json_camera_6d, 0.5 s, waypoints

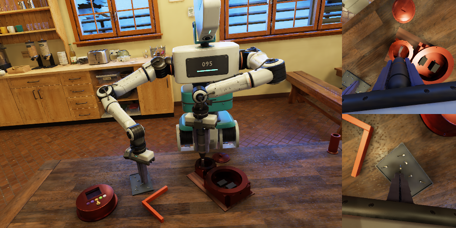R -125 314 1077, 10 91 40, -84 -14 53, 2. L 141 158 1028, 10 91 39, 90 9 -42, 36. Base. Camera 718, -10 -91 -40
{"right": {"position": [-0.125, 0.314, 1.077], "rotation": [-0.541, 0.385, -0.748, -0.835, -0.141, 0.531], "gripper": 0.002}, "left": {"position": [0.141, 0.158, 1.028], "rotation": [0.422, -0.395, 0.816, 0.902, 0.088, -0.423], "gripper": 0.036}, "base": [0.000, 0.000, 0.000]}

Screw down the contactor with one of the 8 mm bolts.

{"right": {"position": [-0.125, 0.314, 1.078], "rotation": [-0.534, 0.382, -0.754, -0.840, -0.136, 0.526], "gripper": 0.000}, "left": {"position": [0.142, 0.161, 1.030], "rotation": [0.421, -0.392, 0.818, 0.903, 0.089, -0.421], "gripper": 0.000}, "base": [0.001, 0.000, -0.001]}
